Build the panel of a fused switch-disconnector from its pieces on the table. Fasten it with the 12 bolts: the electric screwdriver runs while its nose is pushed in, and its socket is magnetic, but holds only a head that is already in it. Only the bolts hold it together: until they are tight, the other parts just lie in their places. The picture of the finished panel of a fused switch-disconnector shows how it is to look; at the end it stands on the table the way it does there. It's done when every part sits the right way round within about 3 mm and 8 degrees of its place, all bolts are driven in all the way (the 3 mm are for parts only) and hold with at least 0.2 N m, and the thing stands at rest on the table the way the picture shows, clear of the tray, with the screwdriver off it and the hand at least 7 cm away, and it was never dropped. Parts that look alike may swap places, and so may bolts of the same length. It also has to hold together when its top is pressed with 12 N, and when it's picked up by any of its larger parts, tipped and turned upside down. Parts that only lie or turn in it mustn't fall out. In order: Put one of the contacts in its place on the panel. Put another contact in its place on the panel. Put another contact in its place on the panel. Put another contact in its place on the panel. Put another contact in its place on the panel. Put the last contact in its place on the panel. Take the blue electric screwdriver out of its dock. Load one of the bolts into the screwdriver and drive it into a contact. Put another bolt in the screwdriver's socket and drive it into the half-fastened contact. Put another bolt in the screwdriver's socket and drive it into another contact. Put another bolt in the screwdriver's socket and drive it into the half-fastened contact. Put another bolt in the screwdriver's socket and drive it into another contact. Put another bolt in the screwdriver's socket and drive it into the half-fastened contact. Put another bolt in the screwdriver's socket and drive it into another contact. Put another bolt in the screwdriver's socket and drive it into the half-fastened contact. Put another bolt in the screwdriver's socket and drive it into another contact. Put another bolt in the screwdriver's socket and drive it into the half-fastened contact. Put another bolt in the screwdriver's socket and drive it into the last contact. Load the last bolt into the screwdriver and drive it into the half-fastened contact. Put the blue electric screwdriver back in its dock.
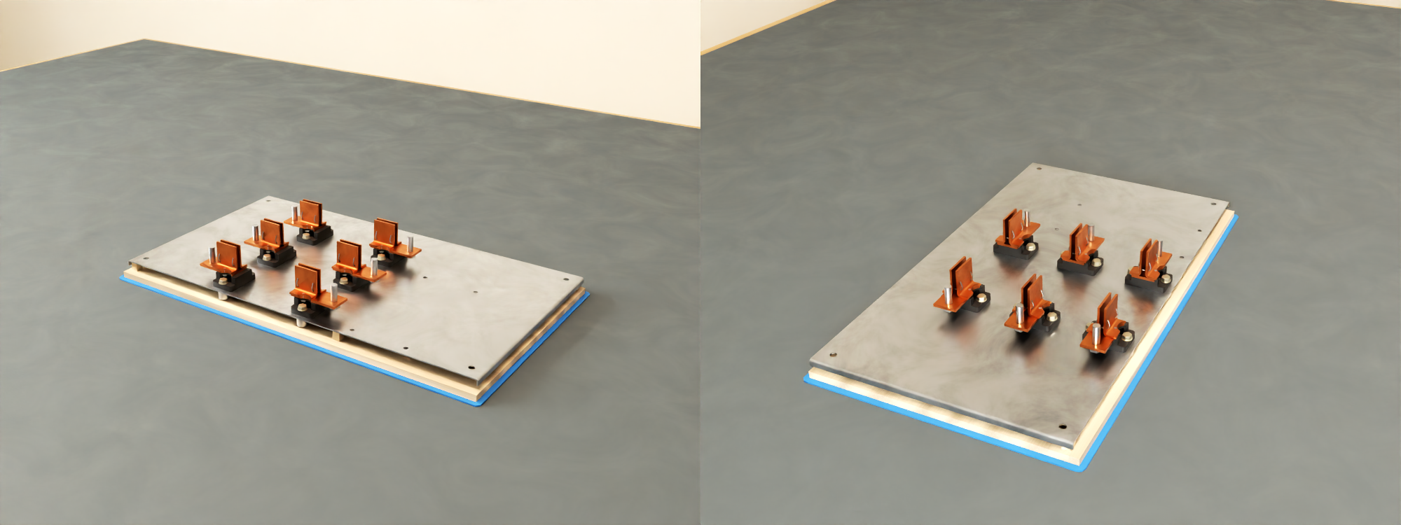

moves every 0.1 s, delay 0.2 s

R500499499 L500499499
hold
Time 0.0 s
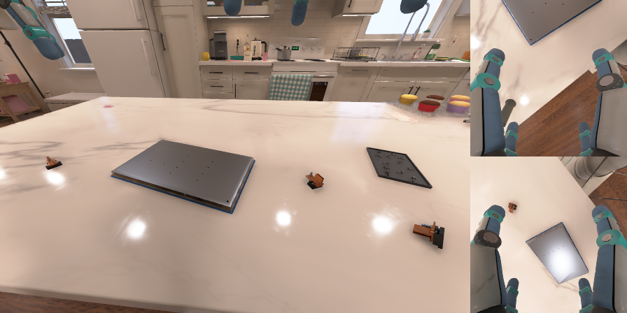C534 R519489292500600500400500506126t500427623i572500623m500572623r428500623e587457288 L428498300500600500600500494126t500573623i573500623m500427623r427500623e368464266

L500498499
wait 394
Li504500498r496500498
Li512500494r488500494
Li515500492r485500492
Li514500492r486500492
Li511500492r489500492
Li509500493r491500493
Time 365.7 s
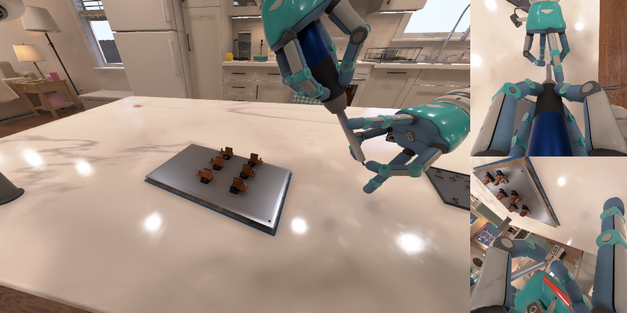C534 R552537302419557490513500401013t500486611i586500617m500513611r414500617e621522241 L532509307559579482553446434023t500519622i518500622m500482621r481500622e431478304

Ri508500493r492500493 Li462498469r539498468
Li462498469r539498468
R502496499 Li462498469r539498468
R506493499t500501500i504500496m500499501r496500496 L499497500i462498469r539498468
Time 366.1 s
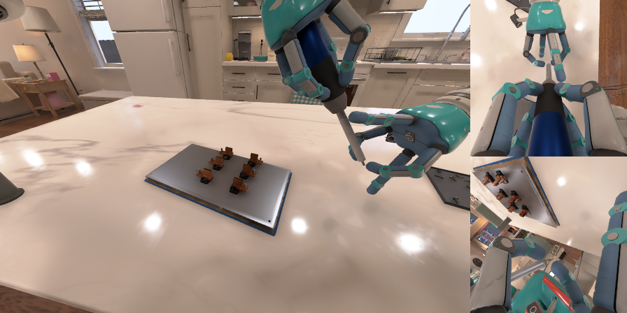C534 R552537302419557489513500401014t500486611i592500612m500514611r408500612e621522241 L532508308559579482553446434023t500519622i518500622m500482621r481500622e431478304

R512490498t500503498i504500497m500497498r496500497 L497494500i462498469r539498468
R518487497t500505497i502500499m500494496r499500499 L495491502i462498469r539498468
R526488497t500501500i503500497m500499500r497500497 L491487507i462498469r539498468
R533492498i502500498m500502502 L486485513501501501500i462498469r539498468
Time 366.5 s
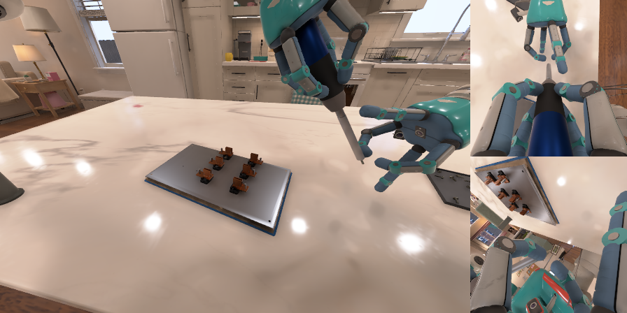C534 R557533301419557490513500401009t500489610i594500611m500511609r406500611e623520240 L531507308559579482553446434023t500519622i518500622m500482621r481500622e430478304

R540499500499501497500t500498502i503500497 L480487520503503504500i462498469r539498468
R544504502498503493500 L476492523506505508500i462498469r539498468
R546507503495507486500r499500499 L470498522509508512500t500472480i462498469r539498468
R546507503492510478500 L465503520511511515500i462498469r539498468
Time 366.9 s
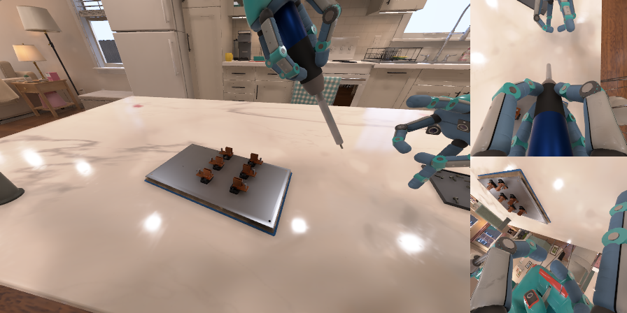C534 R576534302423563491509497400011t500488611i593500611m500513611r404500609e629515237 L521503318551585485553455428023t500519622i518500622m500482621r481500622e427473305

R545507503491514472500 L461507519512513519500i462498469r539498468
R545508503492517469500 L459509520512515521500i462498469r539498468
R545508503494519468500 L460510518510515521500i462498469r539498468
R545507503495520468500 L461511516509515520500i462498469r539498468
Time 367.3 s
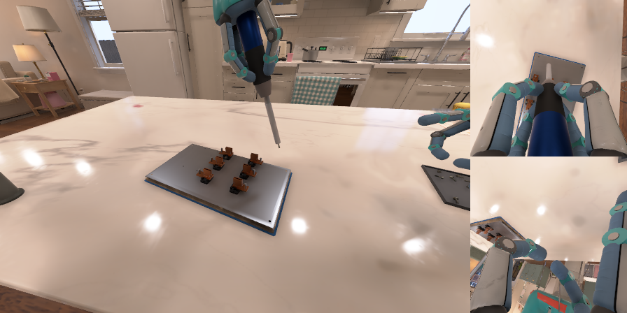C534 R594538303448585495487486402012t500488611i593500611m500513611r404500608e636504236 L506507326527596492547479414023t500519622i518500622m500482621r481500622e425466305

R544507503497519471500 L469512513507512516500i462498469r539498468
R543507503499517474500 L480513508504508511500i462498469r539498468
R543509503500513480500 L490512504502504506500i462498469r539498468
R544511503501509487500 L496511501i462498469r539498468
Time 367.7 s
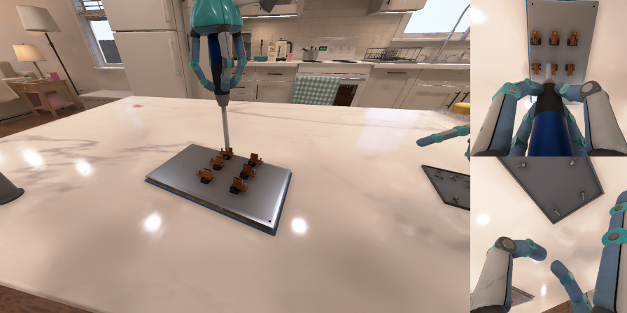C534 R616543305491600499453495412012t500488611i593500611m500513611r404500608e640496236 L491514332502600499533499406023t500519622i518500622m500482621r481500622e424464305

R539514502501505493500 L499507499501500501500i462498469r539498468
R530515501 L500503498i462498469r539498468
R518512500 Li462498468r539498467
R508508500 L500499499i462498468r539498467
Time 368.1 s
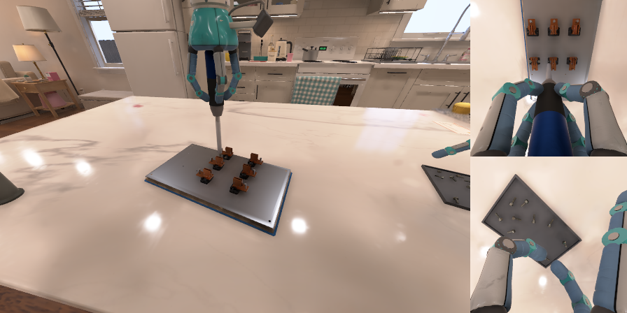C534 R631549307500600500447500415012t500488611i593500611m500513611r404500608e640495234 L491518332500600500533500405023t500519622i518500622m500482621r481500622e424465305

R502504499 Li462498469r539498468
Li462498469r539498468
Li462498468r539498467
Li462498468r539498467
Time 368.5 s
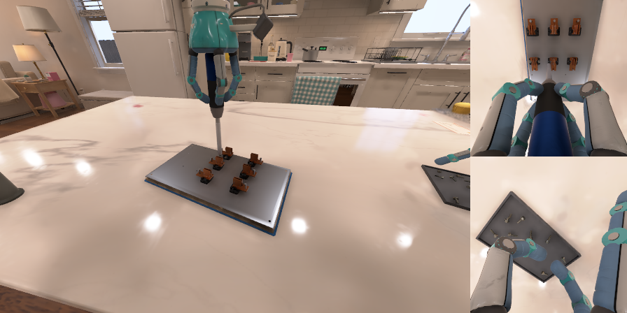C534 R633552307500600500447500415012t500488611i593500611m500513611r404500608e640496234 L491518332500600500533500405023t500519622i518500622m500482621r481500622e424466305

Li462498468r539498467
Li462498468r539498467
Li462498468r539498467
L500498499i462498468r539498467
Li462498468r539498467
Li462498468r539498467
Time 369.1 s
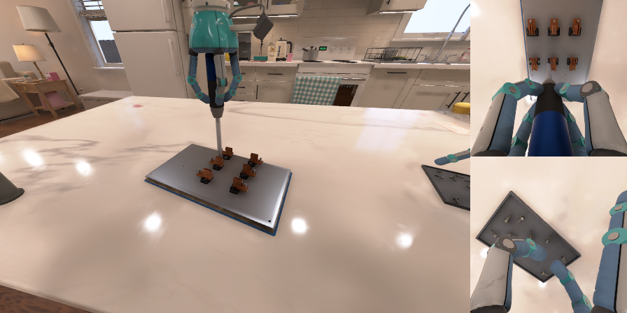C534 R633552307500600500447500415012t500488611i593500611m500513611r404500608e640496234 L491518332500600500533500405023t500519622i518500622m500482621r481500621e424466305

Li462498468r539498467
Li462498468r539498467
Li462498468r539498467
Li462498468r539498467
Li462498468r539498467
Li462498468r539498467
Li462498468r539498467
Li462498468r539498467
Li462498468r539498467
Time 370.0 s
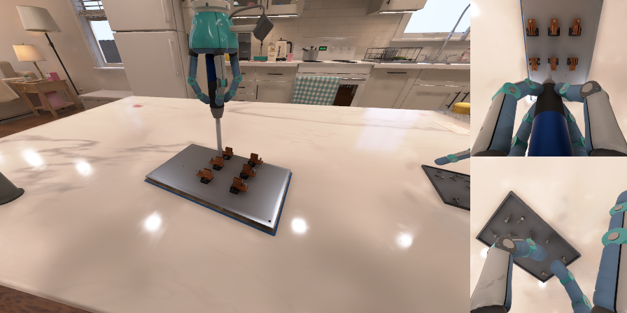C534 R633552307500600500447500415012t500488611i593500611m500513611r404500608e640496234 L491518332500600500533500405023t500519622i518500622m500482621r481500621e424466305

Li462498468r539498467
Li462498468m500539465r539498467
Li462498468r539498467
Li462498468r539498467
Li462498468r539498467
Li462498468r539498467
Li462498468r539498467
Li462498468r539498467
Li462498468r539498467
Li462497468r539498467
Li462497468r539498467
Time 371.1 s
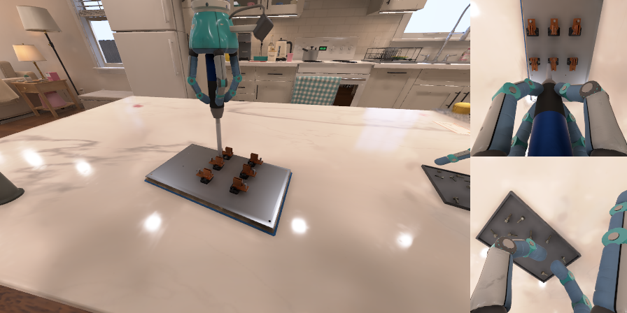C534 R633552307500600500447500415012t500488611i593500611m500513611r404500608e640496234 L491518332500600500533500405023t500519622i518500622m500482621r481500621e424466305

Li462497468r539498467
Li462497468r539498467
Li462497468r539498467
Li462497468r539498467
Li462497468r539498467
Li462497468r539498467
Li462497468r539498467
Li462497468r539498467
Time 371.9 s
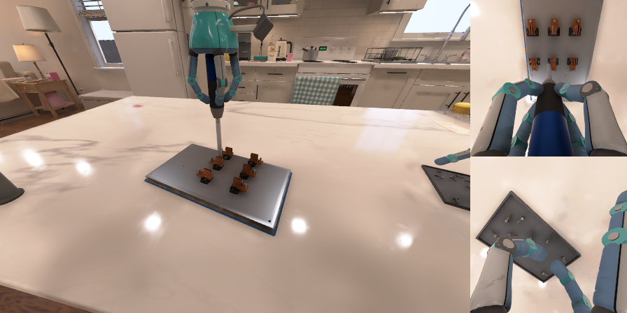C534 R633552307500600500447500415012t500488611i593500611m500513611r404500608e640496234 L491518332500600500533500405023t500519622i518500622m500482621r481500621e424466305

Li462497468r539498467
Li462497468r539498467
Li462497468r539497467
Li462497468r539497467
Li462497469r539497468
Li462497469r539497468
Li462497469r539497468
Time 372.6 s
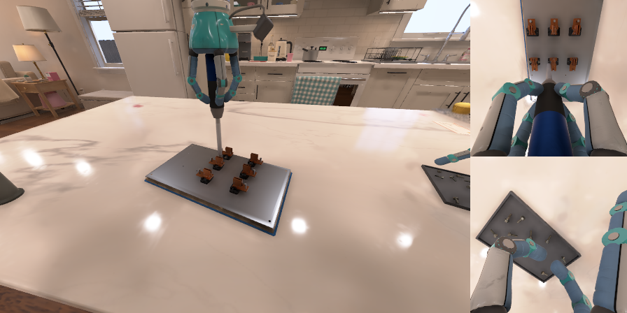C534 R633552307500600500447500415012t500488611i593500611m500513611r404500608e640496234 L491518332500600500533500405023t500519622i518500622m500482621r481500622e424466305

Li462497469r539497468
Li462497469r539497467
Li462497469r539497467
Li462497469r539497468
Li462497469r539497468
Lt500472481i462497469r539497468
Li462497469r539497467
Li462497469r539497467
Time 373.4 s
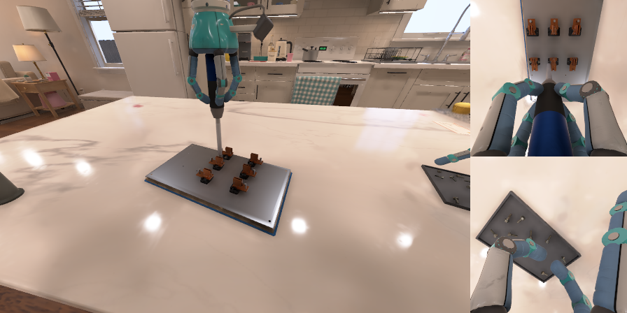C534 R633552307500600500447500415012t500488611i593500611m500513611r404500608e640496234 L491518332500600500533500405023t500519622i518500622m500482621r481500622e424466305

Li462497469r539497468
Li462497469r539497468
Li462497469r539497468
Li462497469r539497468
Li462497469r539497468
Li462497469r539497468
Li462497469r539497468
Li462497469r539497468
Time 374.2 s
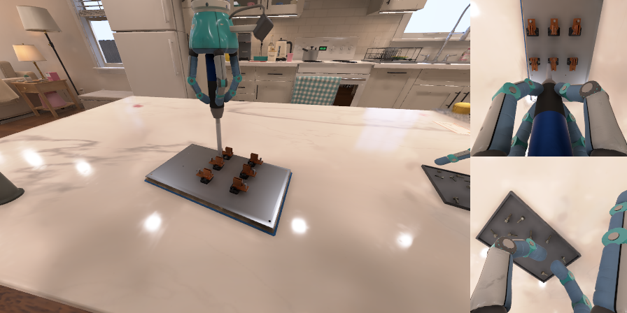C534 R633552307500600500447500415012t500488611i593500611m500513611r404500608e640496234 L491518332500600500533500405023t500519622i518500622m500482621r481500622e424466305

Li462497469r539497468
Li462497469r539497468
Li462497469r539497468
Li462497469r539497467
R500501499500498500500 L500498499i462497469r539497467
R501506499500494499500 L500501498i462497469r539497468
R501512499500490499500 L500503498i462497469r539497468
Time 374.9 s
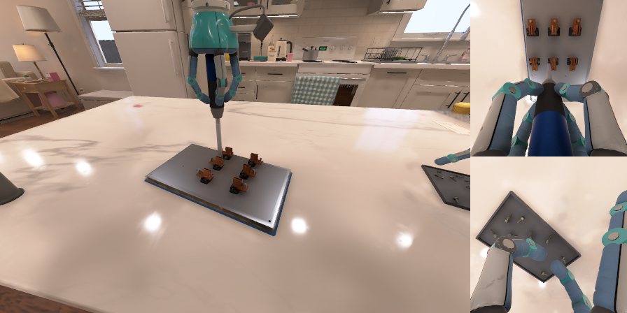C534 R633552307500600500448500415012t500488611i593500611m500513611r404500608e640496234 L491518332500600500533500405023t500519622i518500622m500482621r481500622e424466305

R501517499500487500500 L500504498i462497469r539497468
R500519498500488500500 L500503499i462497469r539497468
R500516499500492500500 L500502499i462497469r539497467
R500510499 L500500499i462497469r539497467
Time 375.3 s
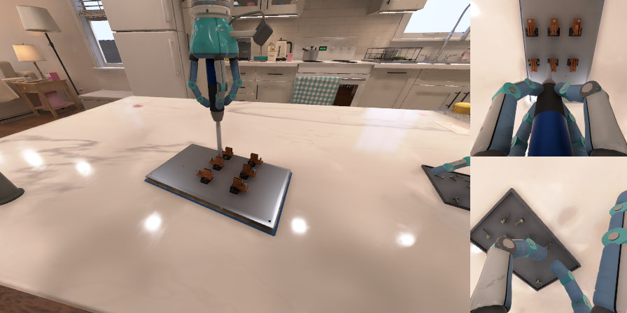C534 R633560306501600500463500407012t500488611i593500611m500513611r404500608e639499234 L491521332500600500533500405023t500519622i518500622m500482621r481500622e424467305

R500504499 L500500499i462497469r539497468
R500501499 Li462497469r539497468
Li462497469r539497468
R500499499 L499498499i462497469r539497467
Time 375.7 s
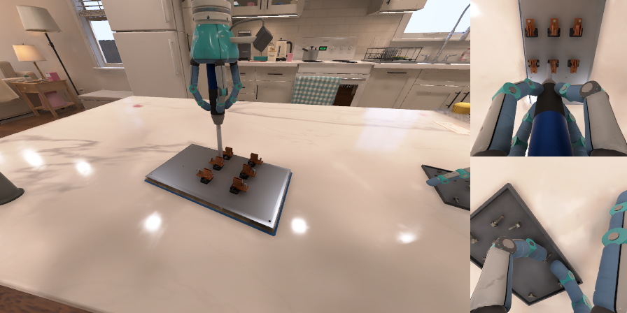C534 R633563306501600500466500406012t500488611i593500611m500513611r404500608e638500234 L491522332500600500533500405023t500519622i518500622m500482621r481500622e424468305

Li462497469r539497467
R500499499 L500499499i462497469r539497468
Li462497469r539497468
L500499499i462497469r539497467
